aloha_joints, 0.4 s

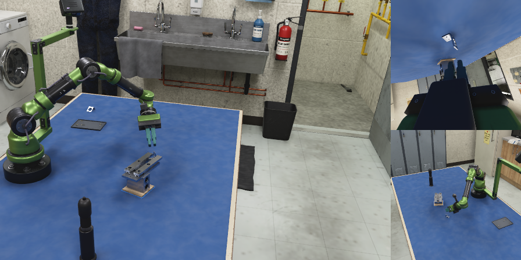R joints -42 52 4 76 -79 99 -69, 438 214 80, 30 -71 -64, 95 29 11, 10. Camera 770 -1210 832, -10 90 -42, 99 14 6
[-0.731, 0.906, 0.076, 1.318, -1.387, 1.726, -1.199, 0.10]

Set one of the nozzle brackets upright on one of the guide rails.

[-0.540, 0.818, 0.183, 1.333, -1.107, 1.617, -0.887, 0.38]
